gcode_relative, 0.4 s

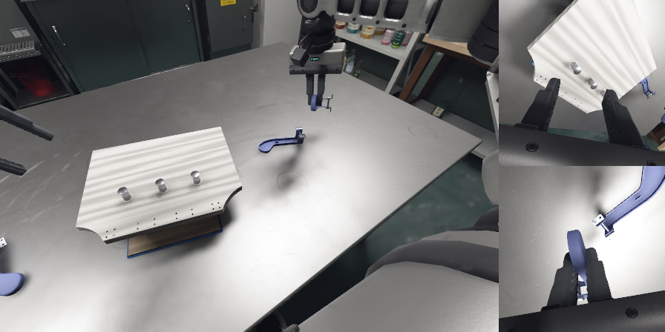R 470 -414 912, -14 -12 -98, 74 65 -18, 10. L 456 132 997, 7 -44 -89, 44 -79 43, 48. Base. Head -28 48. Camera 110 -37 1214, 59 -31 -74, -47 -88 0

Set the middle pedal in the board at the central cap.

T1 G91 G1 X-14.9 Y91.5 Z37.0 A15.4 B-5.2 C13.2 S0.0
T2 G91 G1 X9.3 Y-90.3 Z19.7 A-11.5 B-1.2 C1.4 S47.8
